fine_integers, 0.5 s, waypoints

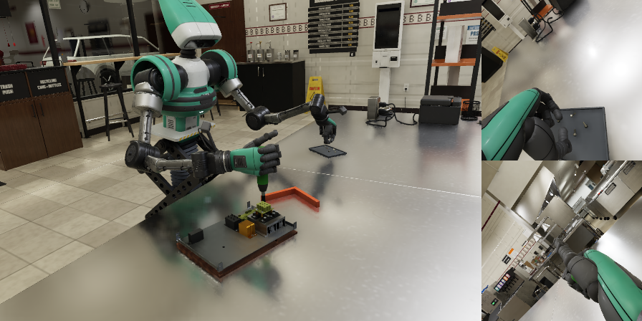R 636 -341 206, 49 87 4, 86 -49 12, 0, tips 66 95 80, 22 45 77, 5 43 76, -11 41 75, -29 45 75. L 580 275 37, 0 -1 -100, -7 -100 1, 4, tips 17 -33 106, 18 -62 108, 6 -43 74, -10 -40 66, -21 -39 59. Base. Camera 1034 -1159 484, -51 80 -32, 85 52 -6
63567,-34073,20604,-15128,-10041,-16871,0,6575,9496,8013,2175,4532,7686,475,4333,7602,-1125,4089,7461,-2865,4467,7512,58016,27488,3651,31310,-1061,-3,440,1745,-3309,10603,1802,-6168,10784,640,-4331,7403,-974,-3988,6578,-2136,-3855,5919,0,0,0

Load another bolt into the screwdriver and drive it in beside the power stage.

63502,-34180,20623,-15075,-9948,-16903,0,6447,9523,8043,2215,4648,7435,473,4477,7296,-1131,4105,7166,-2879,4479,7404,58050,27464,3648,31316,-1061,-6,413,1748,-3291,10606,1798,-6176,10781,637,-4322,7402,-976,-3980,6577,-2108,-3860,5843,2,-19,-3
